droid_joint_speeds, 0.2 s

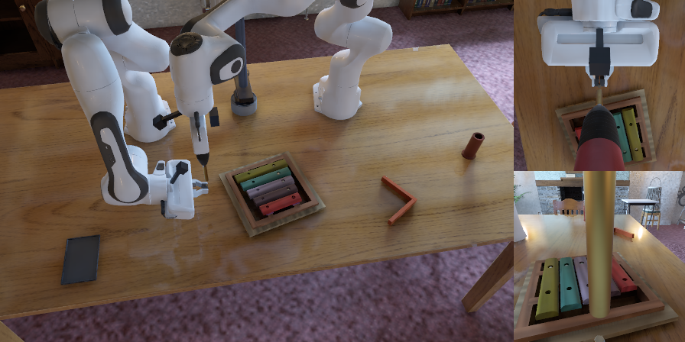R joints -19 27 15 142 82 76 13, 454 -186 109, 0 99 -16, 100 0 0, 2. L joints 36 22 21 91 -8 68 -31, 454 -175 325, 0 0 -100, -100 0 0, 35. Camera 1261 -161 1137, -63 11 -77, 16 99 0

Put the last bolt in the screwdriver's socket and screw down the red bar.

[0.00, 0.00, 0.00, 0.00, 0.00, 0.00, 0.00, 1.00, 0.01, 0.05, -0.01, 0.07, -0.02, -0.12, 0.02, 0.68]
